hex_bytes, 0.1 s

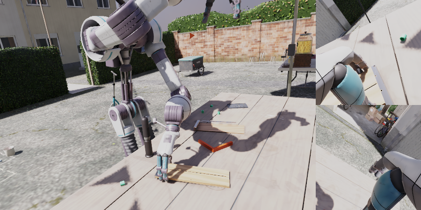R 278 -57 972, 0 100 0, 79 0 -61, 119, tips 21 -13 152, 30 130 154, 6 130 155. L -23 565 806, -3 100 0, 29 1 96, 97, tips 21 0 153, 30 -117 155, 6 -117 154. Base. Camera 1352, -3 31 95, 99 11 0

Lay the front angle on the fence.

8008008008008008000008008008008008008008008008007E57F873C8038C37FE4FD800800800800800800800800800800800800
